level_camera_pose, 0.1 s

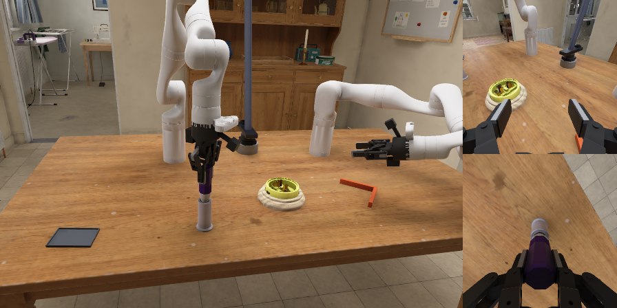R -53 400 808, 0 100 -2, -46 -1 -89, 32. L 436 393 1007, -85 25 46, 48 0 88, 76. Camera 578, 2 39 92, 100 -4 0
R487600452500600498454499411032 L609598502415525546548500588076

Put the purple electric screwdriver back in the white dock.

R487602452500600498454499411022
